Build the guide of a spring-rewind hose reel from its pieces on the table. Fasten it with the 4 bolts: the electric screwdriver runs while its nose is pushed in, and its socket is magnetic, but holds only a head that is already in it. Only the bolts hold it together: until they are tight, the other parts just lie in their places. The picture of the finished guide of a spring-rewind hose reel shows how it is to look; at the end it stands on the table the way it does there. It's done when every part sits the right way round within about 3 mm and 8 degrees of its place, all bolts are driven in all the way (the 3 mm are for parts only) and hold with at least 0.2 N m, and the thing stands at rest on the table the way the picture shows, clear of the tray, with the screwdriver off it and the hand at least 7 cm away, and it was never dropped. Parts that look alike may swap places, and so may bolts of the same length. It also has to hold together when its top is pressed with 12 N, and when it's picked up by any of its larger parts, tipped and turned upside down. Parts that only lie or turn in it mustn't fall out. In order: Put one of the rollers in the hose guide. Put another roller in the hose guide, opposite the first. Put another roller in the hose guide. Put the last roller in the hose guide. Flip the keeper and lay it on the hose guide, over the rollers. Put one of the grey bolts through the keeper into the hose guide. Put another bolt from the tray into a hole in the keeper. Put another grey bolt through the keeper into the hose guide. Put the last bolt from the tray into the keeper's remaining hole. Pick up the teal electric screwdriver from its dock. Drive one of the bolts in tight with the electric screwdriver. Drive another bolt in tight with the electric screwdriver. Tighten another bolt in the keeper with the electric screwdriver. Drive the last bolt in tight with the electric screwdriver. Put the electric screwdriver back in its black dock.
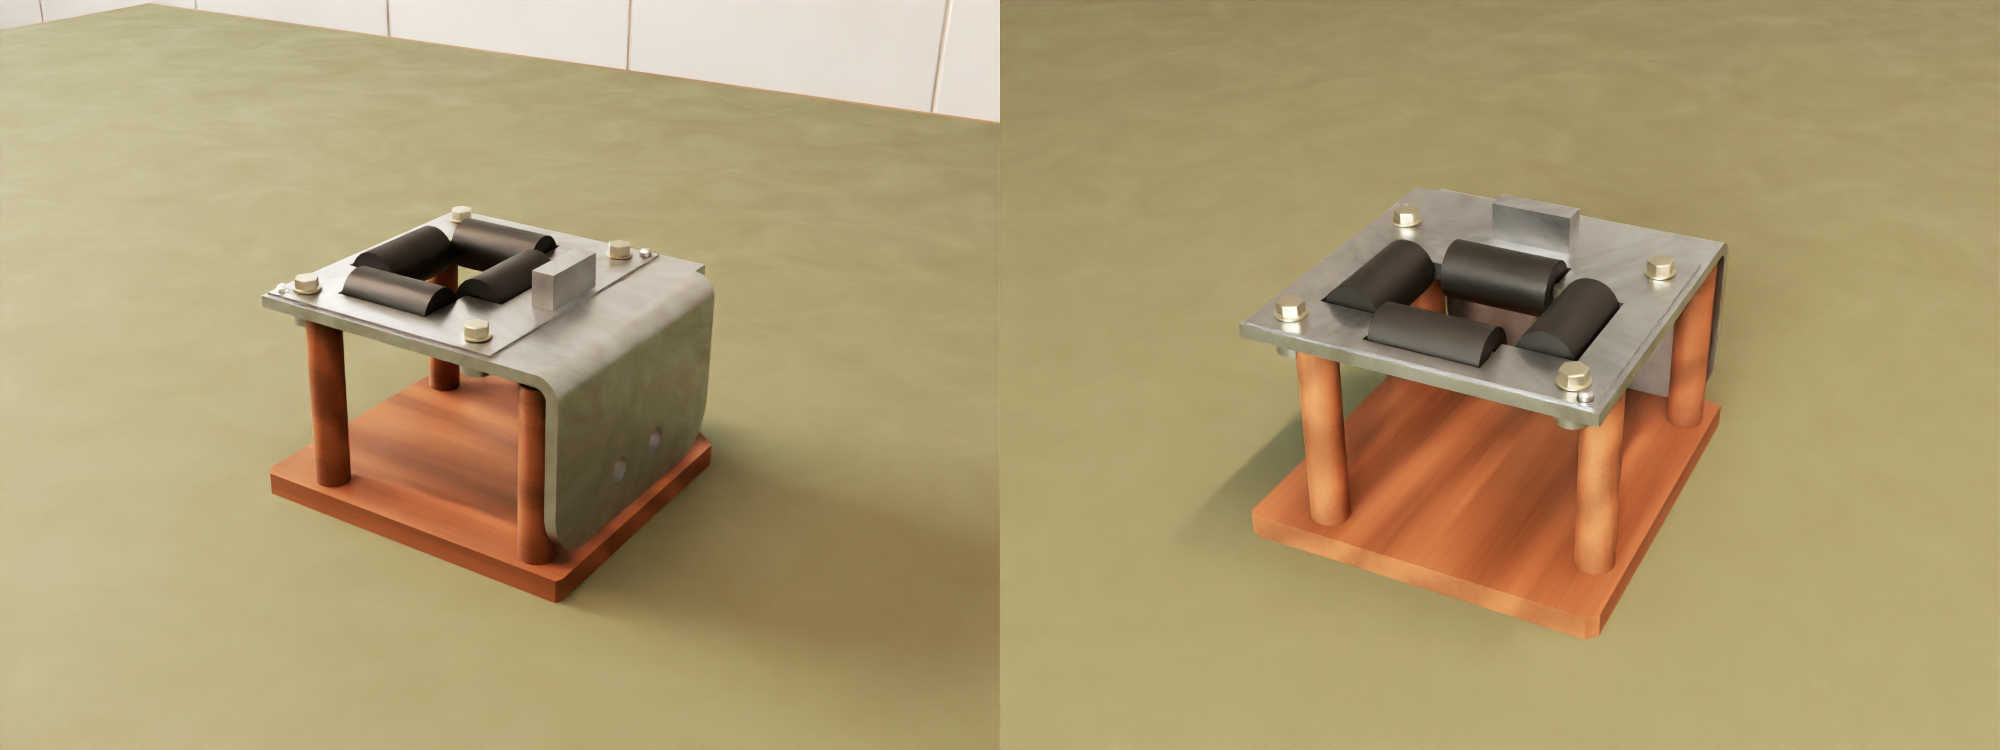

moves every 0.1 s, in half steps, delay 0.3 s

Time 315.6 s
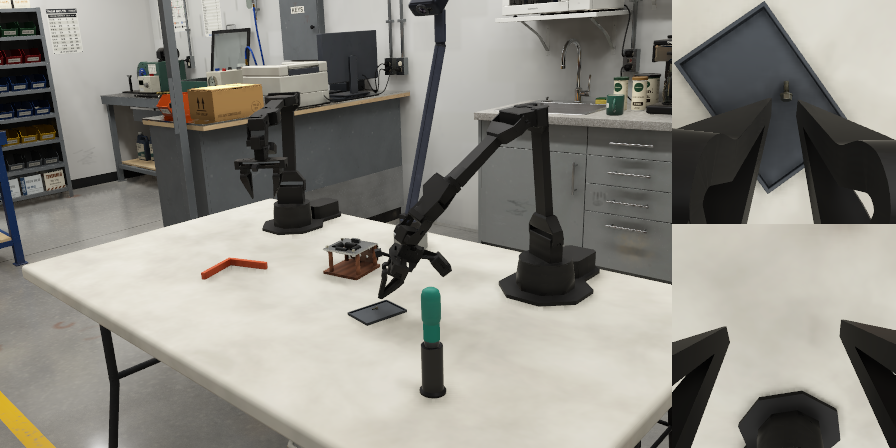C516 R440613717492600497401492509062 L517649605454589503511502599014

L482520502497500500500
L492514500499500501500
L494506500499500501500
L496504499500500500486
L497504500
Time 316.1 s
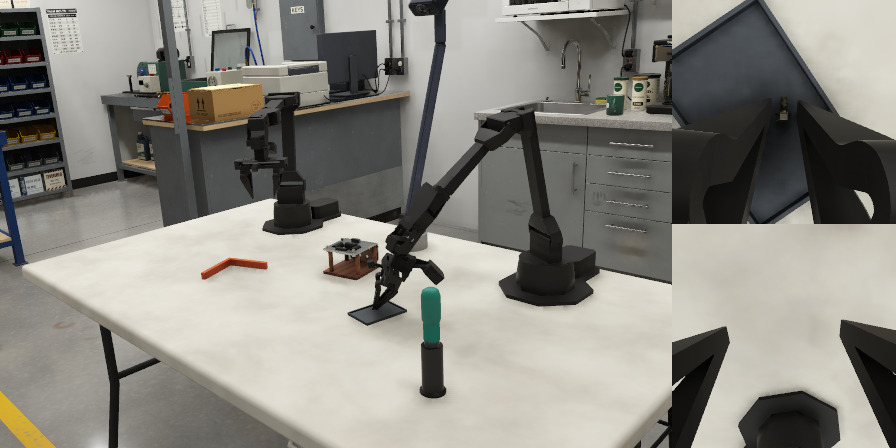C516 R440613717492600497401492509062 L514655606457590502510502600014

hold
hold
hold
hold
hold
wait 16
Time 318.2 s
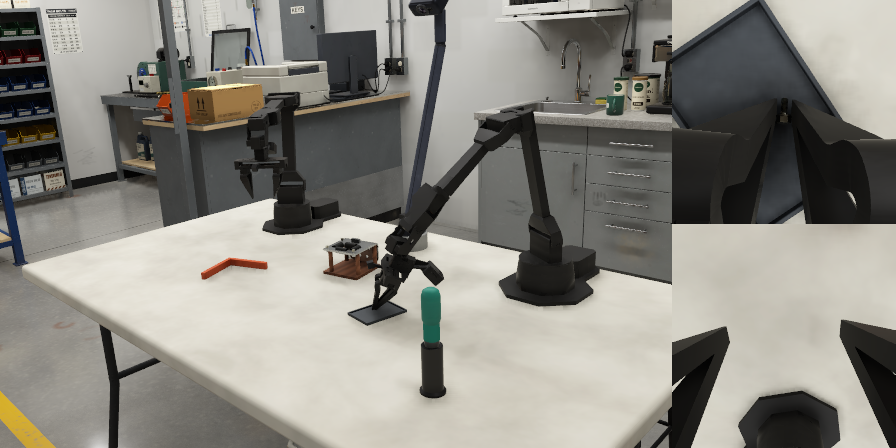C516 R440613717492600497401492509062 L513655606457590502509503600008

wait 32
L497498500499500501500
L490476499499500504500
L484450499497502509500
L484428502496504510500
L482406507493510513500
L481382515488522513500
L482368524480534512500
L485358536470548508500
L490356548462560508500
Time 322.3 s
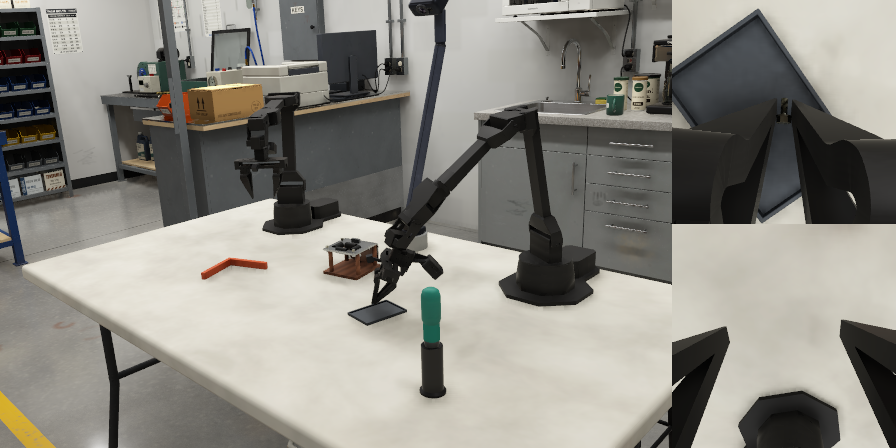C516 R440613717492600497401492509062 L513650606457590502512504599008

L491366555453572508500
L494384561445582508500
L490404568438594510500
L489424578434602511500
L489442587431608511500
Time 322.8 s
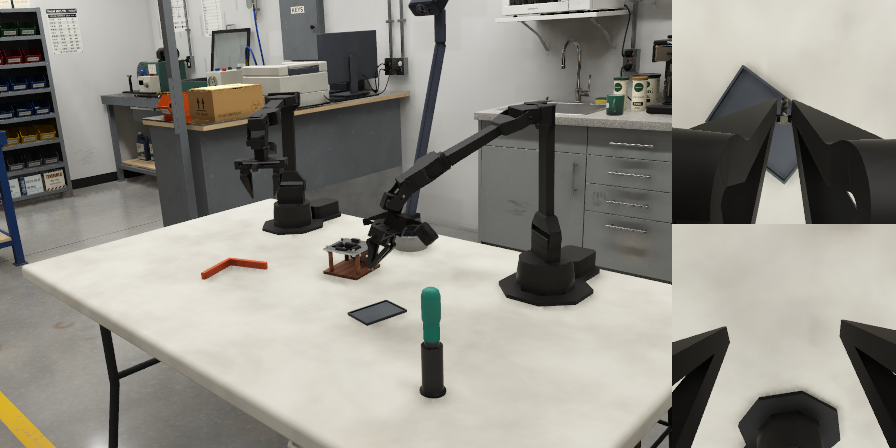C516 R440613717492600497401492509062 L512631614458591499547523585008

L491456594428610511500
L492474598427612510500
L494490602425614509500
L494494608425614512500
L494494616425614514500
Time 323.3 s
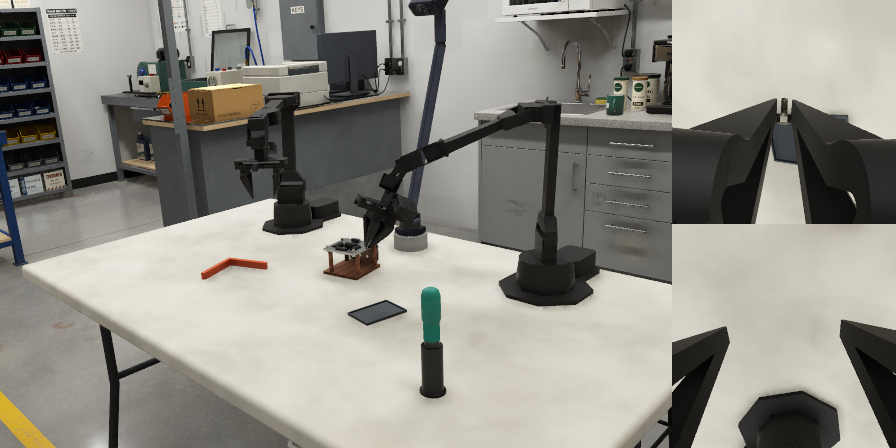C516 R440613717492600497401492509062 L511625627454588490584547527008

L498496623425612517500
L506502627425610517500
L513508628428606520500
L517518627433600521500
L521528614441588521500
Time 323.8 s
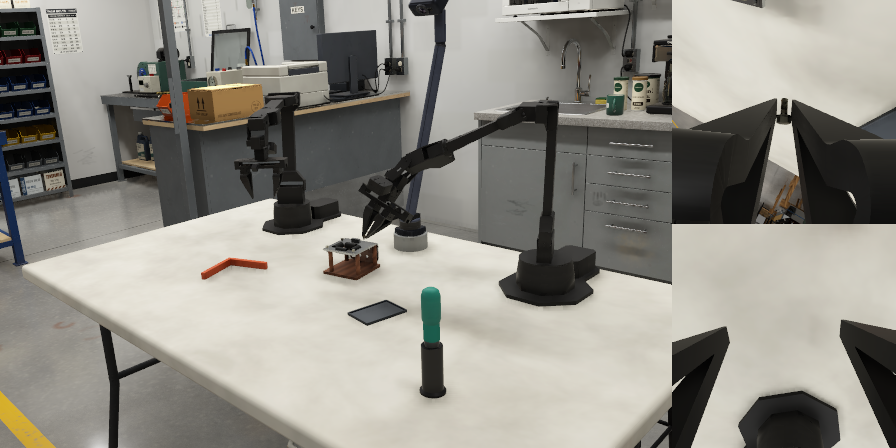C516 R440613717492600497401492509062 L510624650438577489562540433008

L522538599452574518500
L520544575465556514500
L517544555475540509500
L509536534
L505528518
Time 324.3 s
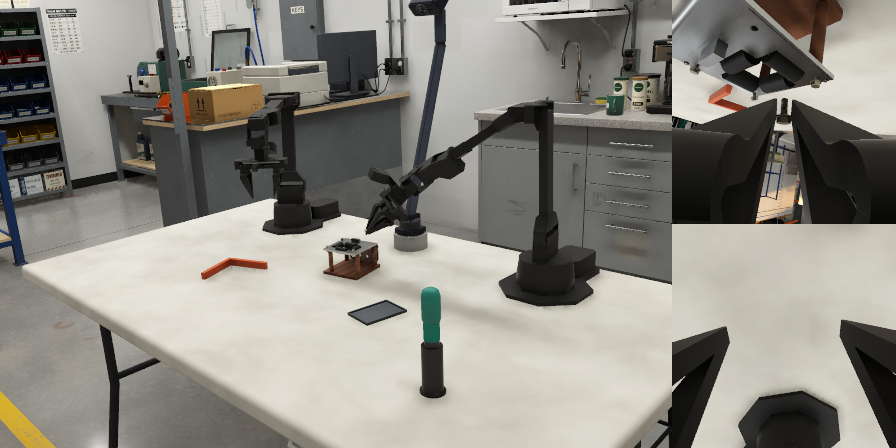C516 R440613717492600497401492509062 L513629671425566501506509401008

L502516510497506500500
hold
hold
hold
hold
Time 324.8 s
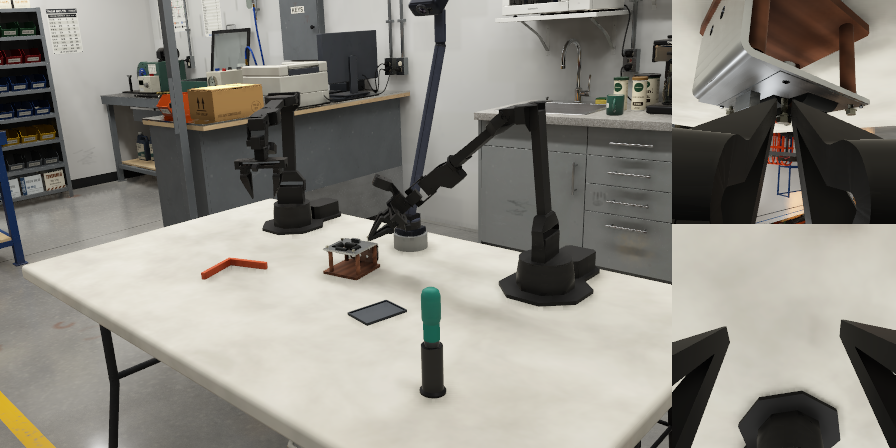C516 R440613717492600497401492509062 L515635676424564505494500400008

hold
hold
hold
hold
hold
hold
hold
hold
hold
hold
hold
hold
hold
L500498503
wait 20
L496496502500500503500
L494500500
L496506499499498501500
L496510499
L499510499
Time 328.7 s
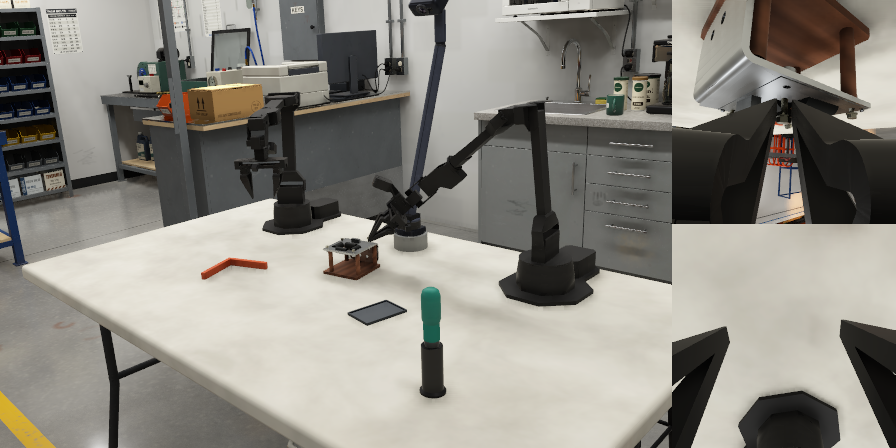C516 R440613717492600497401492509062 L515635676424565505493500400008

L499510501
L499508501
L500510500
hold
L501508499
